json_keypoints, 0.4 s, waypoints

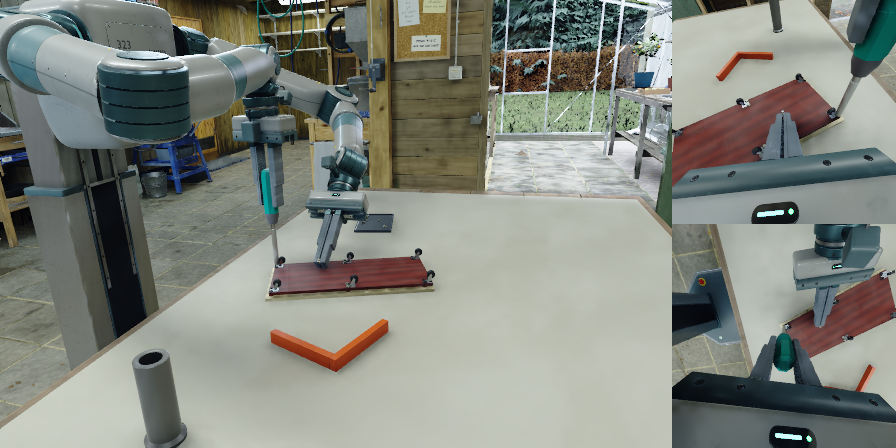R 440 -67 919, 0 0 -100, 96 -28 0, 28. L 540 -59 792, 0 -79 -61, -100 0 0, 2. Base. Camera 882 -897 1156, -33 89 -30, 94 33 -5
{"right": {"points": [439.9, -66.7, 1039.1, 416.9, -59.7, 919.1, 463.0, -73.3, 919.1]}, "left": {"points": [540.0, 35.9, 864.6, 529.2, -59.5, 791.8, 550.8, -59.5, 791.8]}, "base": [0.0, 0.0, 0.000]}

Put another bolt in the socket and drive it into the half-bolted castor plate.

{"right": {"points": [440.2, -66.8, 1037.2, 430.4, -64.0, 917.2, 449.8, -69.8, 917.2]}, "left": {"points": [540.2, 36.0, 860.1, 530.1, -58.5, 786.1, 550.4, -58.5, 786.1]}, "base": [0.0, 0.1, 0.000]}
